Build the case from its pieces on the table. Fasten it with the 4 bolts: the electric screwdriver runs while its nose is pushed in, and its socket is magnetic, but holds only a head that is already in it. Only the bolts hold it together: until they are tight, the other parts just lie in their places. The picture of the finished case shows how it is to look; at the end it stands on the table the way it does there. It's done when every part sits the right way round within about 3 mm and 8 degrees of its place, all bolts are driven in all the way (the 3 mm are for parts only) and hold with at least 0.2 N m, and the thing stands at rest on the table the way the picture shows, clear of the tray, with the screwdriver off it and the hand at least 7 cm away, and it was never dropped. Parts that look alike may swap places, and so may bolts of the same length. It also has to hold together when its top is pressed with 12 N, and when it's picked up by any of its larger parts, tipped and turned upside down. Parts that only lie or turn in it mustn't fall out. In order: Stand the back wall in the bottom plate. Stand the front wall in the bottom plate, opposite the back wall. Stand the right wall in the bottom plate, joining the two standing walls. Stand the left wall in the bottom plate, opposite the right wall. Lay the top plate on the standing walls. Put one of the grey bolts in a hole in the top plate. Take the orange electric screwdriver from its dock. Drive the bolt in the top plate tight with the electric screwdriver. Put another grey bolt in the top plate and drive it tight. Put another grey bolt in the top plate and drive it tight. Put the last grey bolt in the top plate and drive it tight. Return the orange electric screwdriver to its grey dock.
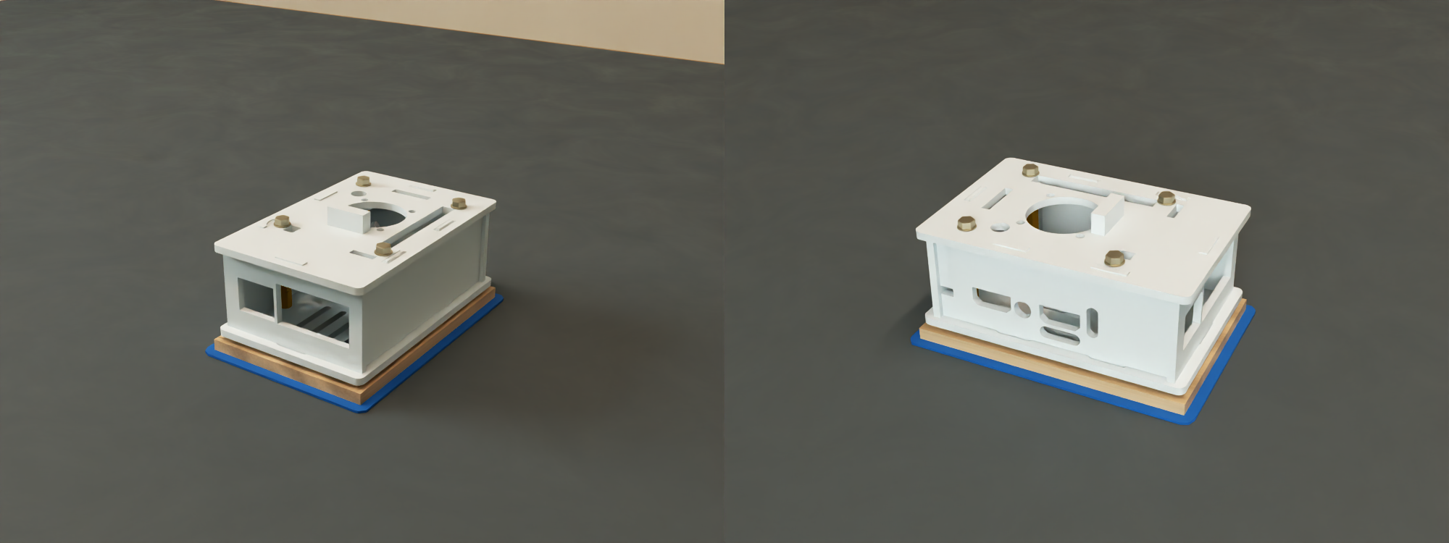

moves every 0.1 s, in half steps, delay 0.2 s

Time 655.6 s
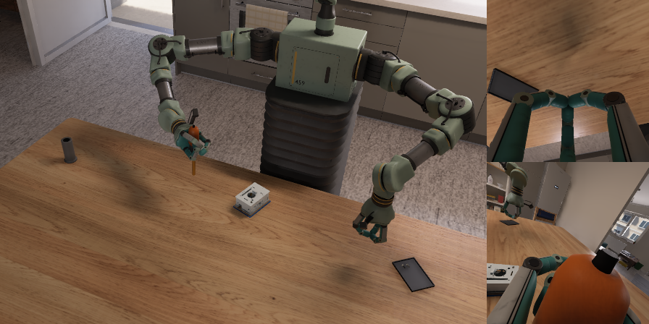C538 R478734562552498415415511448000t500500636i486485580m501499586e434697671 L604766511499600501400499509001t500509631i507495631m493496631e658679547

Rm486514434 L369498570503432501500
Ri535518441m485515435 L369496570504432502500
Rm486514434 L369496570504432502500
Ri533517439m485515435 L372496568504432502500
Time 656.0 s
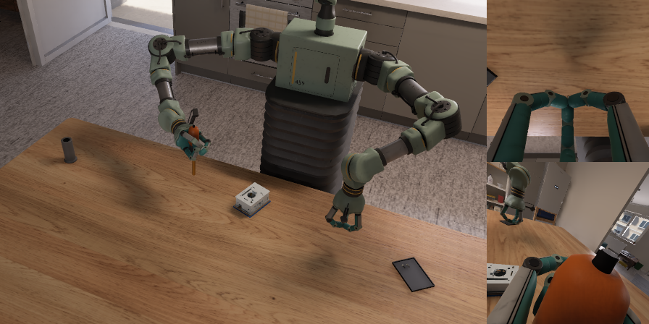C538 R478734562552498415415511448000t500500636i486485580m501499586e434697671 L584766522498600502404499474001t500509631i507495631m493496631e645680543

Ri532517439m486514434 L372498568503432501500
Ri534518441m485515435 L375496569503432501500m503502498
Ri534519441m486514434 L376498570503432501500
Rm485515435 L376498570504432502500
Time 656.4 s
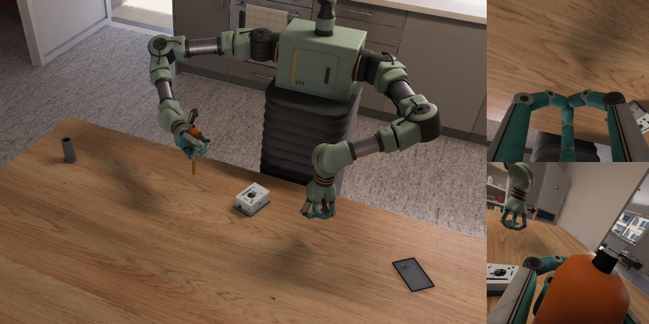C538 R477734562552498415415511448000t500500636i486485580m501499586e434697671 L564766532497600503419499442001t500509631i507495631m493496631e629683541

Ri533517441m486514434 L376498570504432502500i495504496
Rm485515435 L375498569504434502500
Rm486514434 L374496567503434501500
Ri535518440m485515435 L374498567504434499500
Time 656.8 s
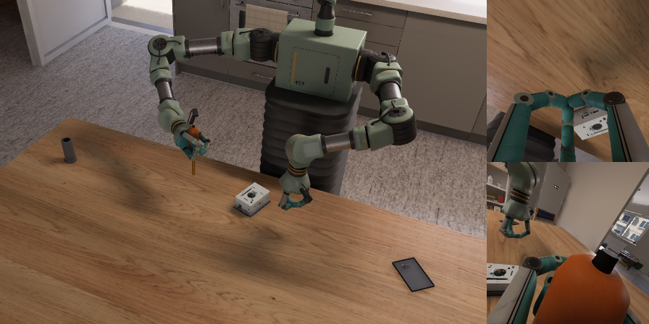C538 R477734562552498414415511448000t500500636i486485580m501499586e434697671 L545766542496600503444500417001t500509631i507495631m493496631e613686542

Rm486514434 L377502565504436499500
Ri535518441m485515435 L388510560504446499500
Rm486514434 L404518554503458501500
Ri533517439m485515435 L425522542501472502500
